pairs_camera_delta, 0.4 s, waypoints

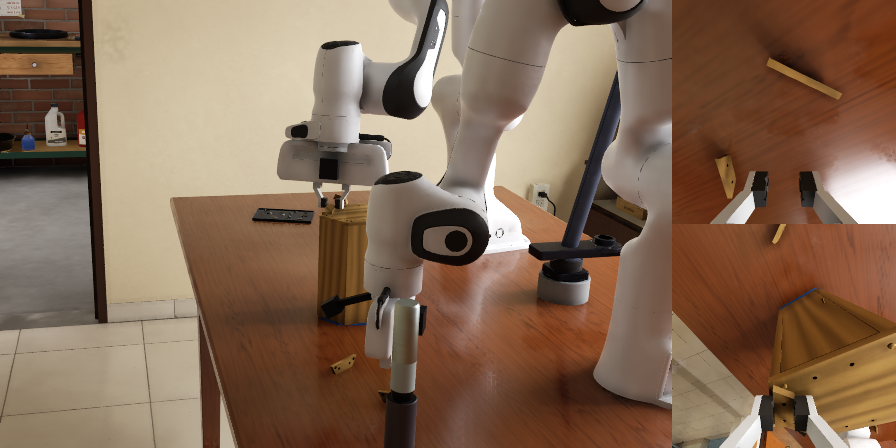R -9 -41 1566, -6 99 16, 99 8 -14, 16. L 82 201 1333, -3 96 29, 26 -27 93, 26. Camera 626, 3 -96 -29

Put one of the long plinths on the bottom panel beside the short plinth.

R: position x=-1 y=-3 z=+0 rotation rx=+0.0 ry=+0.2 rz=+0.1 grip=+14 | L: position x=+0 y=+0 z=+0
